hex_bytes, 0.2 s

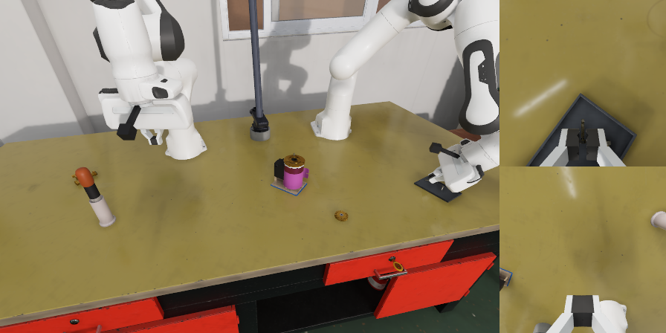R -243 271 531, 0 100 0, -99 0 10, 0. L 605 522 664, -57 78 28, 44 0 90, 6. Camera 563, -2 56 83, 100 4 0

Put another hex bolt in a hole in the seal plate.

8007FE800800800800FE89CE7C473A6D7716990F4A
